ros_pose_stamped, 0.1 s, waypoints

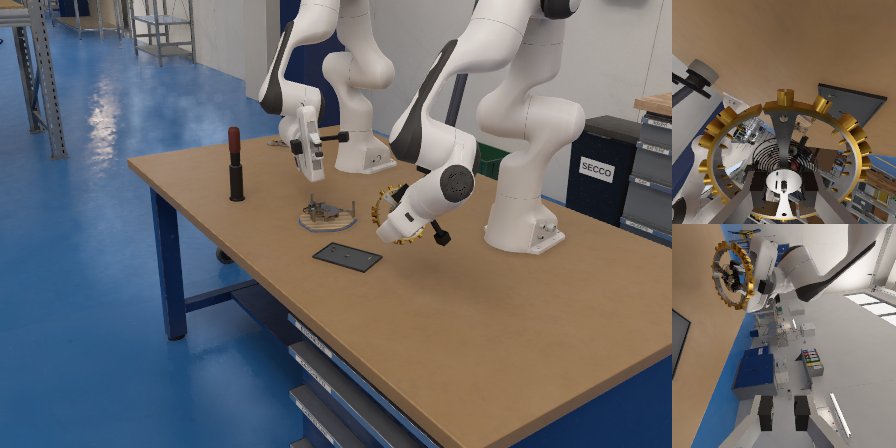R 473 45 235, 26 96 6, 10 -9 99, 17. L 421 334 151, -24 -80 -56, 88 7 -48, 28. Camera 1313 1358 713, -52 -76 -40, -83 56 2
right_pose: {position: {x: 0.4725, y: 0.0448, z: 0.2353}, orientation: {x: 0.134, y: 0.671, z: 0.727, w: 0.052}}
right_gripper: {position: 0.0170}
left_pose: {position: {x: 0.4212, y: 0.3335, z: 0.1512}, orientation: {x: 0.516, y: 0.715, z: -0.446, w: 0.154}}
left_gripper: {position: 0.0277}

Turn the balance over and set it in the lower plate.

right_pose: {position: {x: 0.4764, y: 0.0656, z: 0.2377}, orientation: {x: 0.138, y: 0.662, z: 0.736, w: 0.047}}
right_gripper: {position: 0.0200}
left_pose: {position: {x: 0.4558, y: 0.2373, z: 0.1703}, orientation: {x: 0.596, y: 0.558, z: -0.495, w: 0.298}}
left_gripper: {position: 0.0000}
